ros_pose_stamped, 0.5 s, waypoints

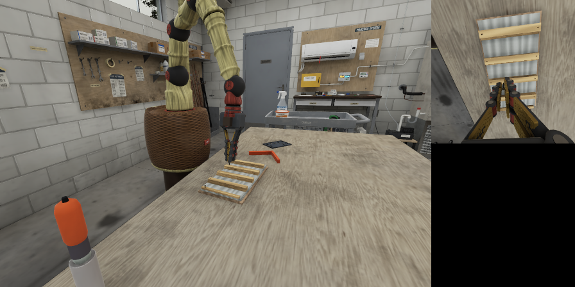R 449 -274 854, -3 -14 -99, 99 -14 -1, 6. Base. Camera 716 -967 1141, -41 86 -29, 91 42 -3
pose: {position: {x: 0.4488, y: -0.2743, z: 0.8535}, orientation: {x: 0.754, y: 0.653, z: -0.058, w: 0.045}}
gripper: {position: 0.0057}
base: {forward: 0.0000, left: 0.0000, turn_left: 0.000}

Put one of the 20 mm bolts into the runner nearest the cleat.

pose: {position: {x: 0.4043, y: -0.3448, z: 0.8346}, orientation: {x: 0.768, y: 0.607, z: -0.171, w: 0.116}}
gripper: {position: 0.0033}
